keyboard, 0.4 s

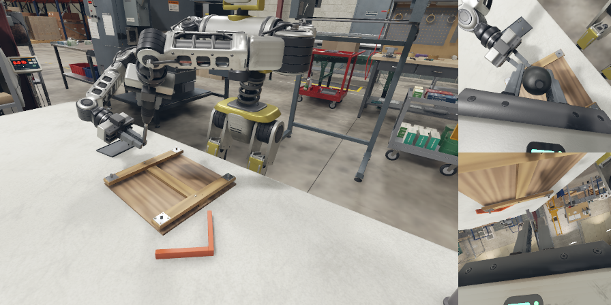R -271 356 687, 87 41 -30, 36 -9 93, 13. L -219 210 657, -31 74 60, 95 24 19, 36. Base. Camera 481, 2 48 88, 100 -4 0

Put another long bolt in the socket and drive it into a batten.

R> a12 r4 w7 k1 q1 j2 L> r1 s1 x10
